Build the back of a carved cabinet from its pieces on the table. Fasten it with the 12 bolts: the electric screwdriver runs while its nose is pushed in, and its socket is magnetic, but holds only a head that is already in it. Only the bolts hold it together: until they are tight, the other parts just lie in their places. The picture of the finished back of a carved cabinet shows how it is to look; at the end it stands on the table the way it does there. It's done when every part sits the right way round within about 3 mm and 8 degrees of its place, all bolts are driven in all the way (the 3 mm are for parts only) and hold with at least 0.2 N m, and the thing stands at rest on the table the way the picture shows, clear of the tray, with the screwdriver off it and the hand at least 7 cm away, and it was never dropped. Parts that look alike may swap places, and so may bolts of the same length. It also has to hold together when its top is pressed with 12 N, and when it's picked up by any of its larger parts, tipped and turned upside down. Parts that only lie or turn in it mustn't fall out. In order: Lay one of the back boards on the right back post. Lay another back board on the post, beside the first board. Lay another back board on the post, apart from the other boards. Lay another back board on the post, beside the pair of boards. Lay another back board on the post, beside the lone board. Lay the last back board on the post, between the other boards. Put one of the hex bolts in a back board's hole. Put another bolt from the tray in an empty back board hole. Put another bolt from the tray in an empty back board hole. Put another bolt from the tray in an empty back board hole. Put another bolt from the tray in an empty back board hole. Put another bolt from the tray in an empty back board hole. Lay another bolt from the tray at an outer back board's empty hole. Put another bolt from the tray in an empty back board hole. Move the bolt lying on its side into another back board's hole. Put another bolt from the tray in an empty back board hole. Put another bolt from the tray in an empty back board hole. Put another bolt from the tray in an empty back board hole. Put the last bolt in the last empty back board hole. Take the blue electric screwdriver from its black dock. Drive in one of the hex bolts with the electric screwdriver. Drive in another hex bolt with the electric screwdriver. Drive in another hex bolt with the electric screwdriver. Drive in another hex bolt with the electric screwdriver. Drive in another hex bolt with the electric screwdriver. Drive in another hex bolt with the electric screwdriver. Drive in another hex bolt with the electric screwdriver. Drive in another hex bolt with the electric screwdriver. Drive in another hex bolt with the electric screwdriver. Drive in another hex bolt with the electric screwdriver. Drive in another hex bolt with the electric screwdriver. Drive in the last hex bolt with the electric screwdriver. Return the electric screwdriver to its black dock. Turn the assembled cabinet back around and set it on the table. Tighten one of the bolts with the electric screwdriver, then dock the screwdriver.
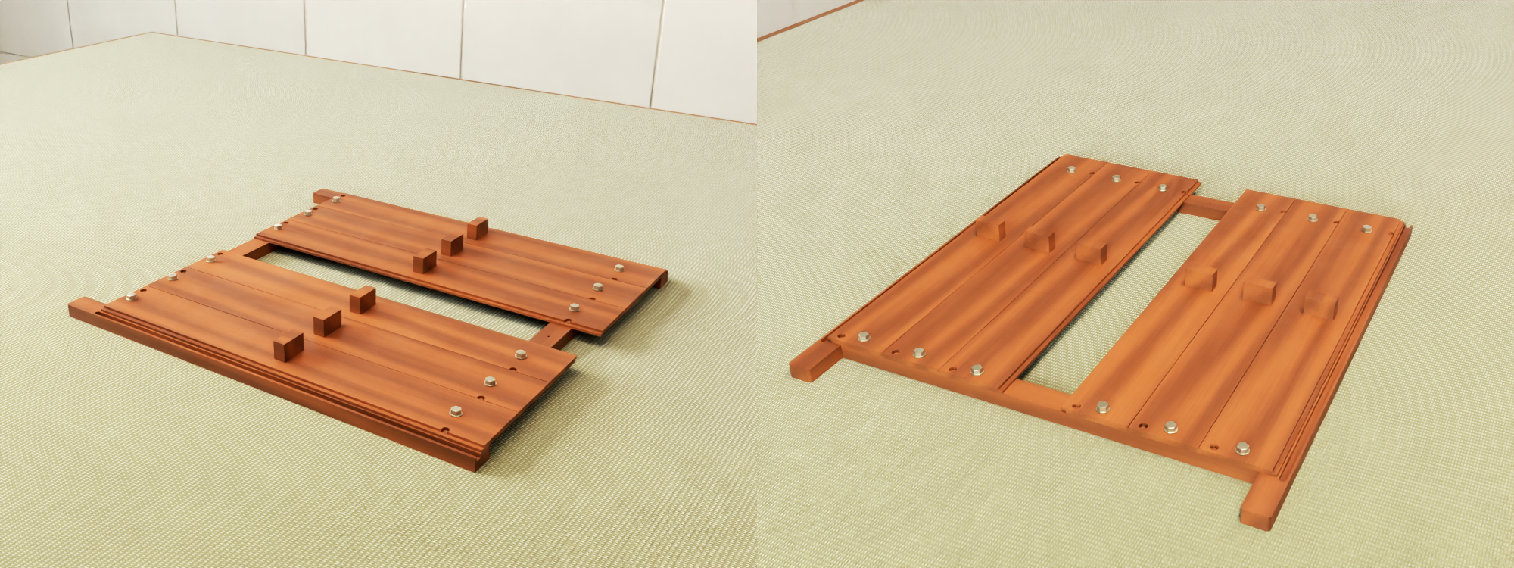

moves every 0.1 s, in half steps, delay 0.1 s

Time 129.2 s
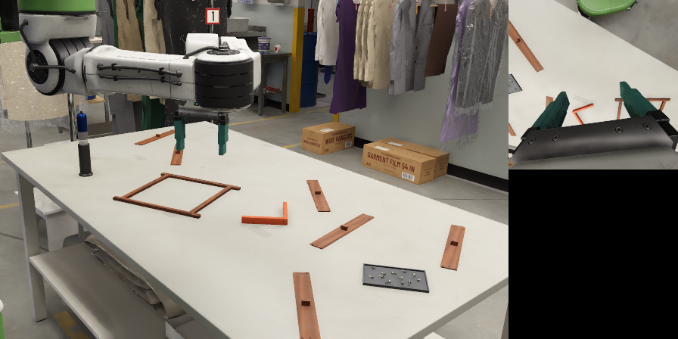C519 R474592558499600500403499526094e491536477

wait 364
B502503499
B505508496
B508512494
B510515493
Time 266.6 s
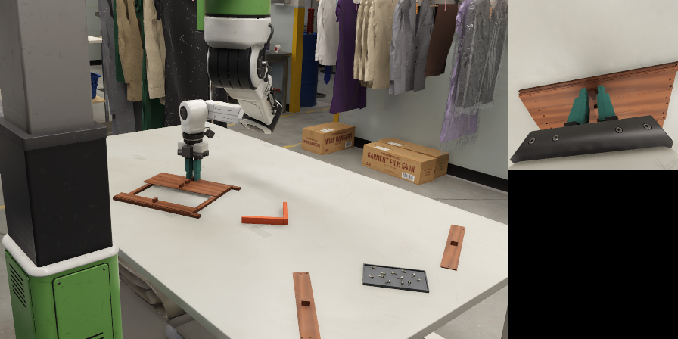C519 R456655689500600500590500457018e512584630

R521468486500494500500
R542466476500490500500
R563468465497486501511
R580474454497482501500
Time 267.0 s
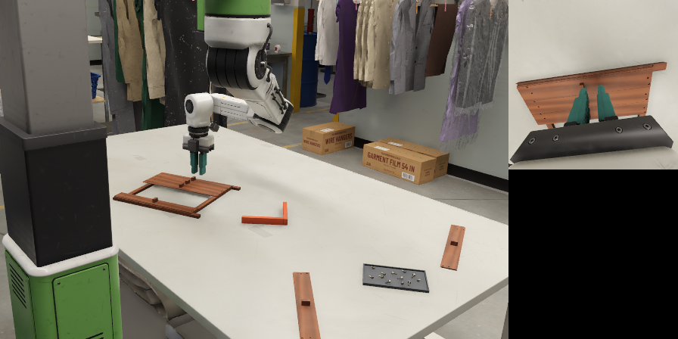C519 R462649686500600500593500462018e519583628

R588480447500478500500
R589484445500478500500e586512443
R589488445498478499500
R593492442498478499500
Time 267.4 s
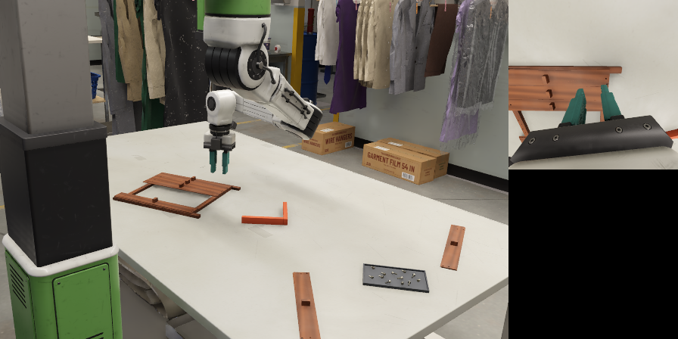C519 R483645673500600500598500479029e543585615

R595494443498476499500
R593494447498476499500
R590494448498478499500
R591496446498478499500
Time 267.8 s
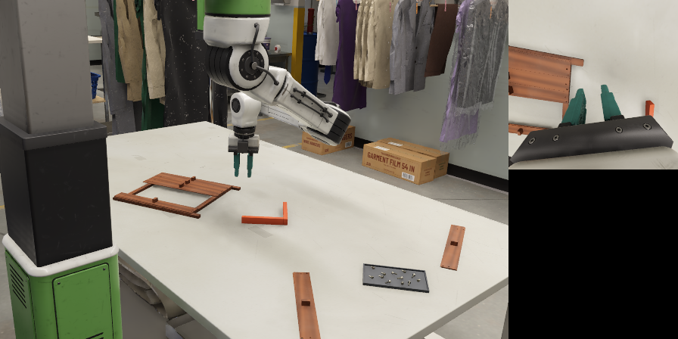C519 R501644663500600500600500494029e555585604

R592496444500478500500e558492419
R590494443499478502500
R589494445497478501500
R588494447498478499500
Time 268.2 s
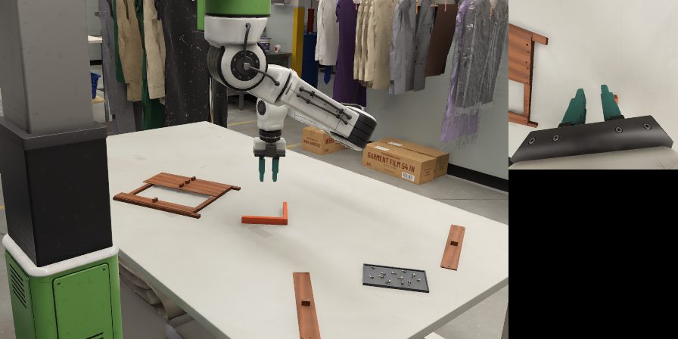C519 R521643651499600500599501511029e568582586

R588494447500478500500
R593494447500476500500e535478415
R594494445498476499500
R597494444498478499500
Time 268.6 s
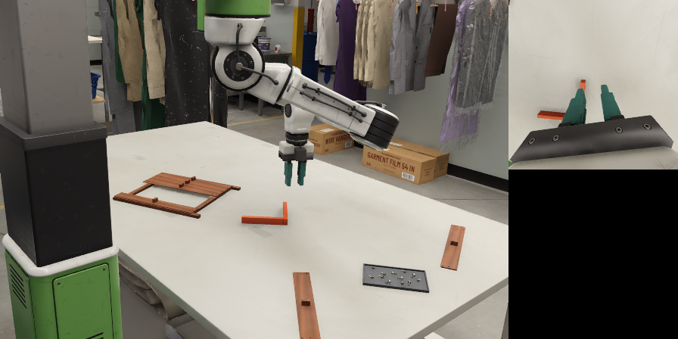C519 R543641638500600500595500530029e579576564

R596494446500478500500
R593496447500478500500
R593498447500478500500e506476427
R593498447500478500500
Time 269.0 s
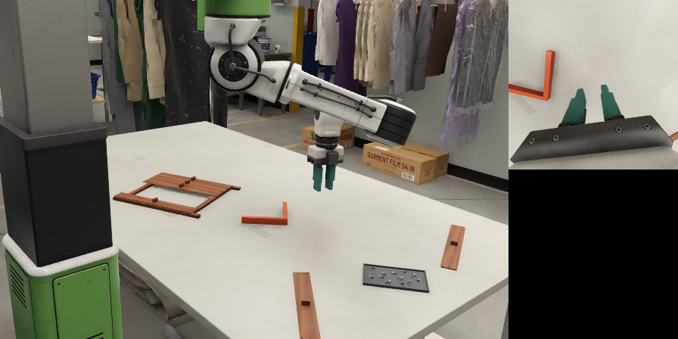C519 R563641626500600500589500546029e582569547

R594498445500478500500
R592498444500476500500
R590498443500476500500e497482444
R588498444500478500500
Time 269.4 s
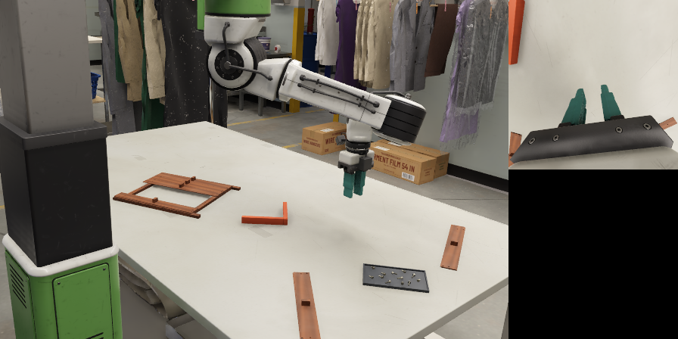C519 R583640614499600500580500560029e582564533

R589498445501478498500
R592498444499478497500
R589500445498478499500
R588500449500478500500
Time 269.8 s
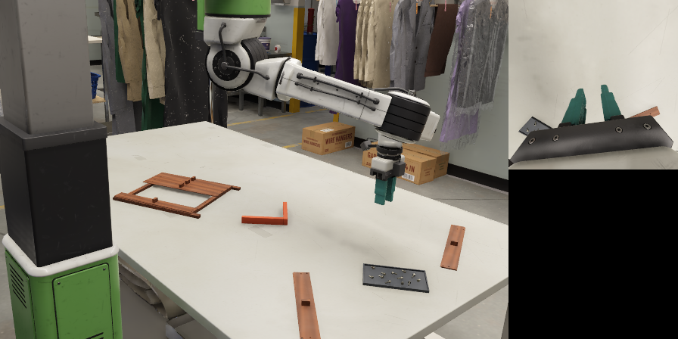C519 R603640602500600500569500573029e582560525

R589500449500478500500
R594498450500478500500e497500492
R595500448500476500500
R596504446501476498500
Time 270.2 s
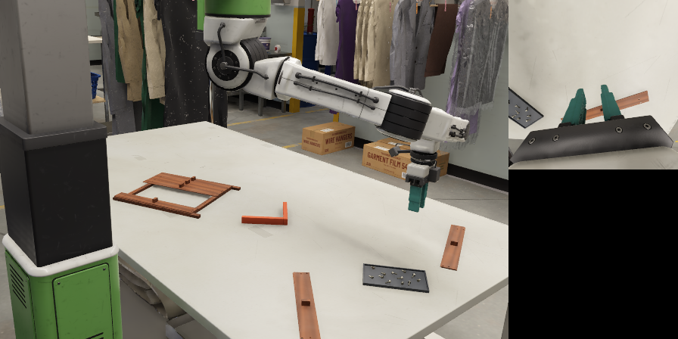C519 R621640593499600500557500582029e581560523

R587506450501478498500
R574508457500482500500
R557508469498486499500
R538508479499490497500
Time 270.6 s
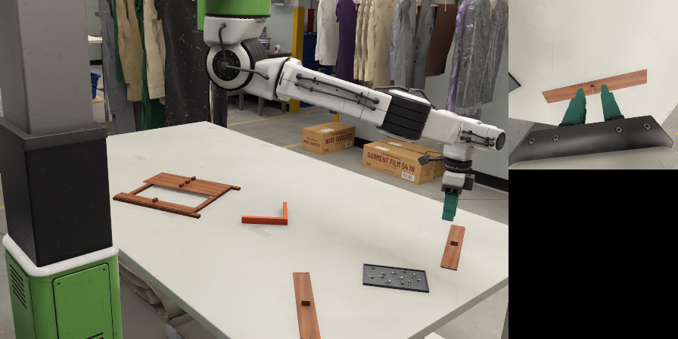C519 R638642583499600501544500590029e582560526

R520506488
R509502496
hold
hold
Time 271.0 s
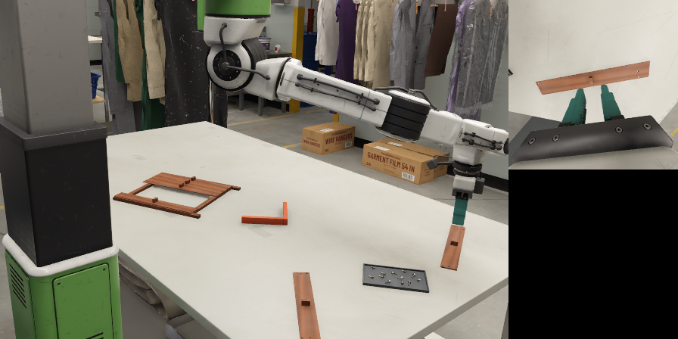C519 R642643580500600500542500591029e582561528

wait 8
R498502499
R498508499
R499518497500500500497
R499532497
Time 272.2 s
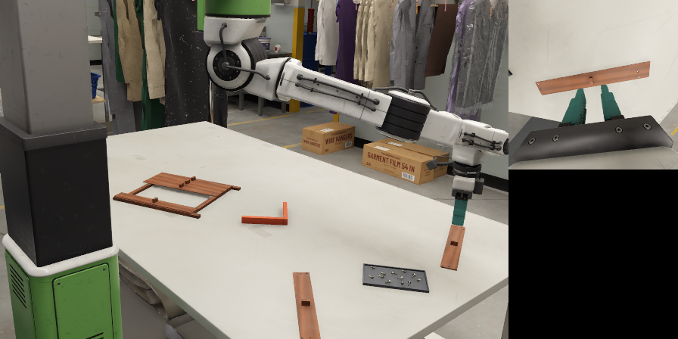C519 R642644580500600500542500591029e582561528

R497540496
R496544498
R499540497500500500497
R499530497
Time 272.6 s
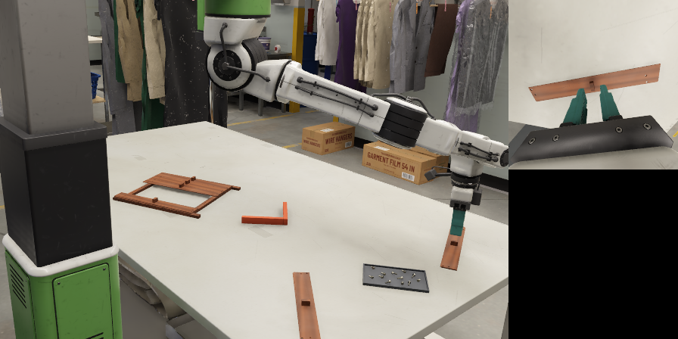C519 R642653580500600500542500591023e581567531

R498520499500500500496
R498514499
R500510500
R500508500
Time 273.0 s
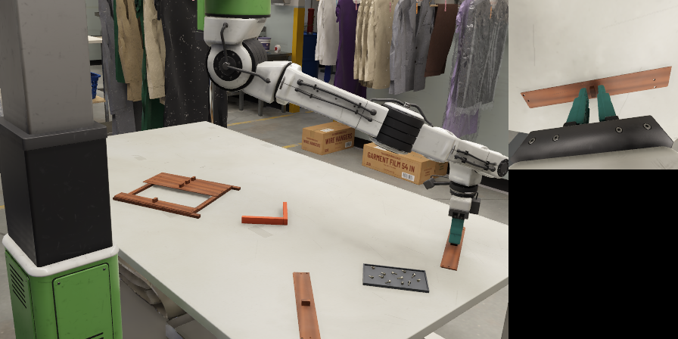C519 R642657579500600500542500591019e581569532

R500508500
R498506499
R498504499
hold
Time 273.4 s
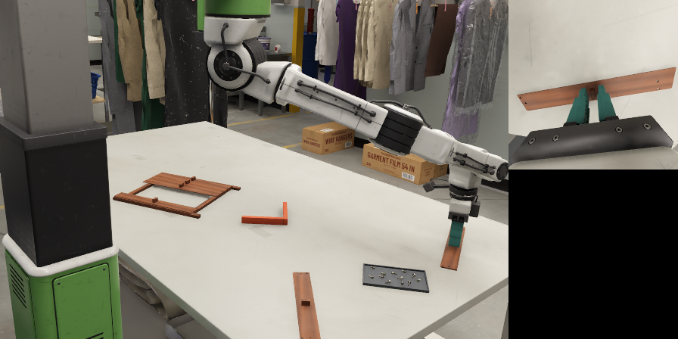C519 R642659579500600500542500591019e580570533

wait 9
R500500500500500500497
hold
hold
R500498500500500500497
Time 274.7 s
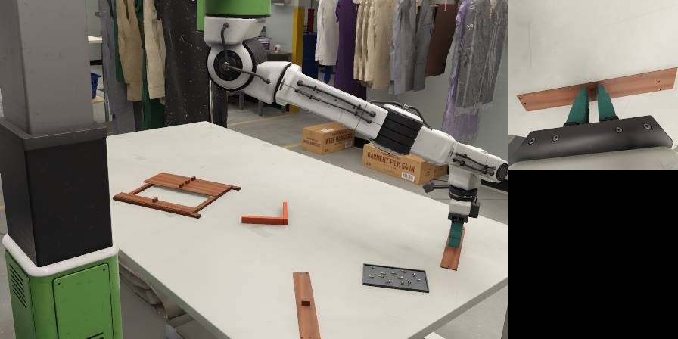C519 R642659579500600500542500591017e580570533

hold
R500500500500500500497
R498500499
R498500499500500500497
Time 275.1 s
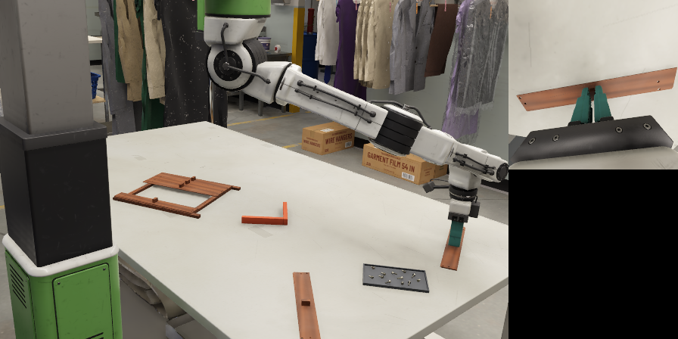C519 R642659579500600500542500591011e580570533

hold
R500498500500500500497
hold
hold
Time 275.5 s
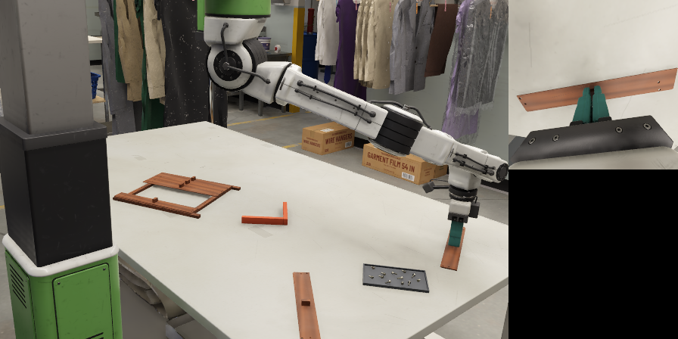C519 R641659579500600500542500591007e580570533

R500500500
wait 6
R500496500
R500490500
R496480498500498500500
R491468500
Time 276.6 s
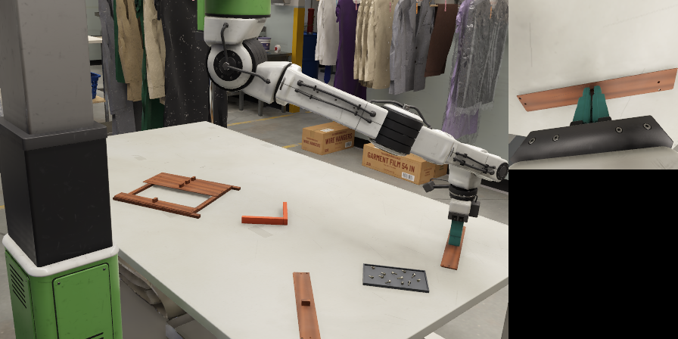C519 R642658579500600500541500591006e581569531

R476460508500496500500
R458458516500490500500
R438462524500486500500
R421470527500482500500
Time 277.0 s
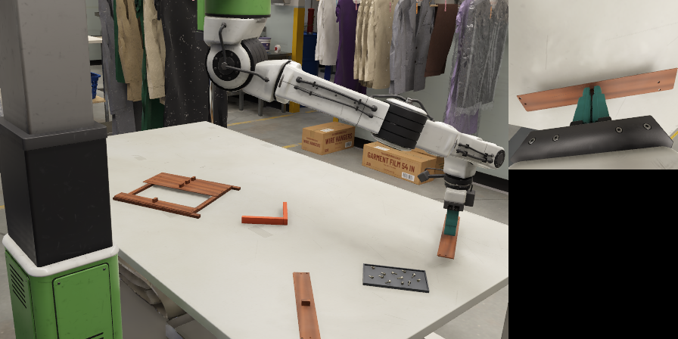C519 R636651581500600500538500593006e581565526

R407476528500480500500e490490463
R400480532501478503500
R398482535501478503500
R397486537499478502500
